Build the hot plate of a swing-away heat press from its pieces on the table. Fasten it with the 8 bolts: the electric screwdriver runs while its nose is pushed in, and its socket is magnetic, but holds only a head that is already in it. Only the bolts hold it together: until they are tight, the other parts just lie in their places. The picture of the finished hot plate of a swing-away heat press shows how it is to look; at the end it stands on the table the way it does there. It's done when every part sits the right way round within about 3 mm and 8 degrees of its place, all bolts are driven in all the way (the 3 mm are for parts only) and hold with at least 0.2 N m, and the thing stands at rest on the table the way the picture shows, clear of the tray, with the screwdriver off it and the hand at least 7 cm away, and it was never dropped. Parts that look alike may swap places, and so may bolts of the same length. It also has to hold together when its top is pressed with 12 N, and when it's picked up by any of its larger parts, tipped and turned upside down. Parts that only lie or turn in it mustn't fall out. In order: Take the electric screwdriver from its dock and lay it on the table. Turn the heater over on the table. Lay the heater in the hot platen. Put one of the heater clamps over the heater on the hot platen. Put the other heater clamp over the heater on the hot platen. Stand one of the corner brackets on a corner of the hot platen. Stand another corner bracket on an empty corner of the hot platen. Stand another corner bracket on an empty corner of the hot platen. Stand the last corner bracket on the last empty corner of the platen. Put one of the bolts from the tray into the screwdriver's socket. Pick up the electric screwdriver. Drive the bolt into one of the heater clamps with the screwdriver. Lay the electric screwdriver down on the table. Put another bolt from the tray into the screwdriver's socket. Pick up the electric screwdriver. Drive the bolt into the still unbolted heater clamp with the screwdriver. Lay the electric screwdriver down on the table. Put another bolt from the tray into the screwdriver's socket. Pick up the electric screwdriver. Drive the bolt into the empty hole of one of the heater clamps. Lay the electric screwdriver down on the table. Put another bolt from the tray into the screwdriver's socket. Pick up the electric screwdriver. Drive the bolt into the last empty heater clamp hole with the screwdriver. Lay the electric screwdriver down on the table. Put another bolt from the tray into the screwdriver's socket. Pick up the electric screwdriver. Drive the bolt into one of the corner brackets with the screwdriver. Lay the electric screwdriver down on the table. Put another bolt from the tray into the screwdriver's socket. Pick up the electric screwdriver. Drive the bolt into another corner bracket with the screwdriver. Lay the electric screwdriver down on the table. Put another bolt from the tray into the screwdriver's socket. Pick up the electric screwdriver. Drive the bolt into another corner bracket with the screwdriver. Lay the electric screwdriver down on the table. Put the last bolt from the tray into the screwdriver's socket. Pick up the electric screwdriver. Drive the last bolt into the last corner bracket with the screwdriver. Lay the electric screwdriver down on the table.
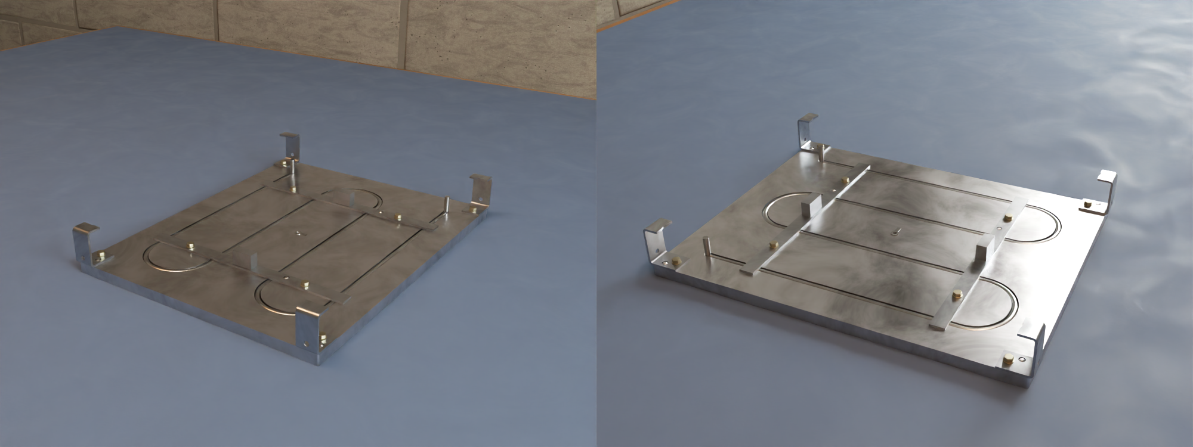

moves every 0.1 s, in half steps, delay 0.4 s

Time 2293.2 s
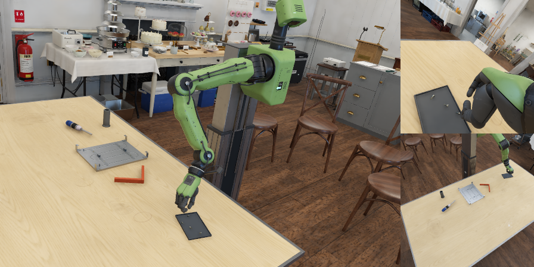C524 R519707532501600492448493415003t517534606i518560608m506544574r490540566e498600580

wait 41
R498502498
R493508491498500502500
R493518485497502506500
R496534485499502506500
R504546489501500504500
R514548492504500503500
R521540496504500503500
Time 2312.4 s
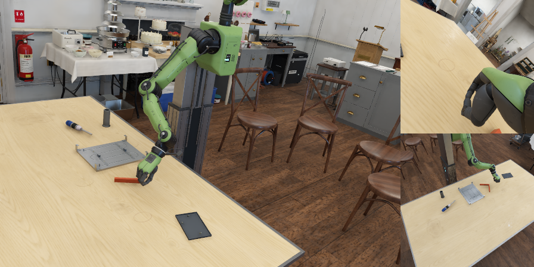C524 R470713579485599498448491415000t518539606i519551608m507545564r490542557e459634660

B423500496
Rt499503499 B423500496
R502500500 B425500497
B426500496
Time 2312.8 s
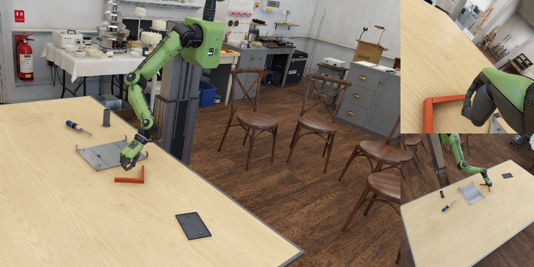C524 R448713604485599498447491416000t518539606i519551608m507545564r490542557e437634685

B428500497
B430500496
B434500497
B437500497
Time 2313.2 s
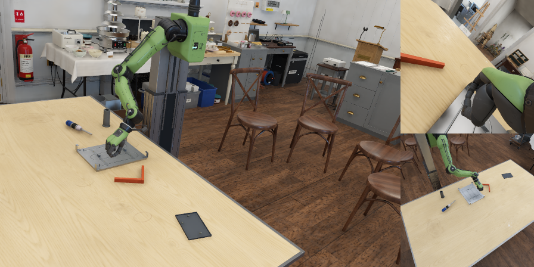C524 R426713630485599498446491416000t518539606i519551608m507545564r490542557e416634711

R502500498500500500500 B440500497
B443500497
B447500497
B451500498
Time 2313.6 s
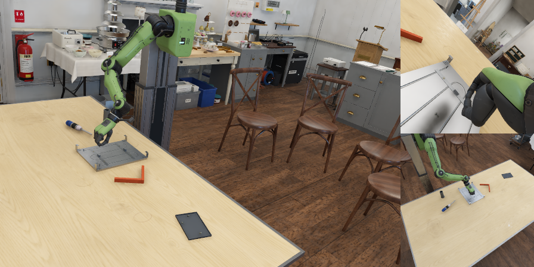C524 R406713653486599498445491417000t517539606i519551608m507545564r490542557e397634734

R502500498 B456500498
B460500498
B465500498
R502500500 B470500498
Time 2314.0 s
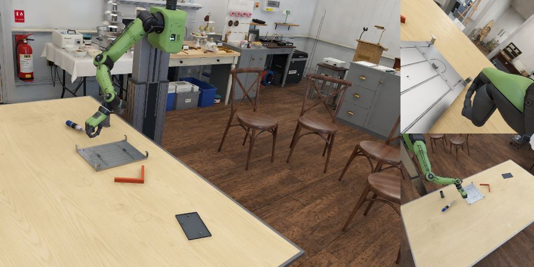C524 R390713672486599498445491417000t517539606i519551608m507545564r490542557e382634753

B475500499
R504500499 B480500499
B486500500
R505500497 B491500500
